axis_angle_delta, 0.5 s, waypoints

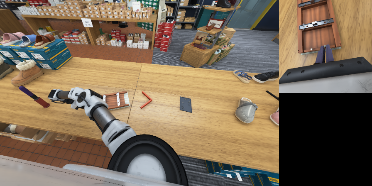R 593 481 48, 24 -60 -76, -92 -40 2, 6. Base. Head 9 50. Camera 246 12 696, 64 10 -77, 16 -99 0

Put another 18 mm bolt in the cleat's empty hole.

position: 0.0 0.0 -0.4; gripper: 0.0
base: 0.0 0.0 0.0
